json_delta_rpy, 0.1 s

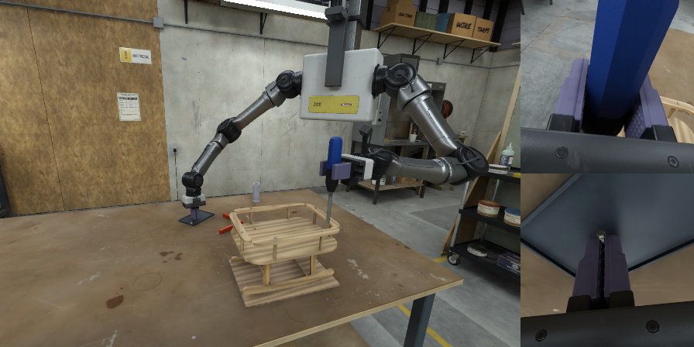R 407 -508 24, 3 6 -100, -92 39 0, 2. L 552 150 377, 88 -47 -1, -47 -88 0, 32. Base. Camera 1154 319 519, -82 -51 -25, -54 84 3

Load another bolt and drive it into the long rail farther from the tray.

{"right": {"position": {"x": 0.3, "y": 1.4, "z": 9.2}, "rotation": {"roll": 1.5, "pitch": -0.2, "yaw": -3.0}, "grip": 0.06}, "left": {"position": {"x": -5.2, "y": -9.6, "z": 17.3}, "grip": 0.21}}
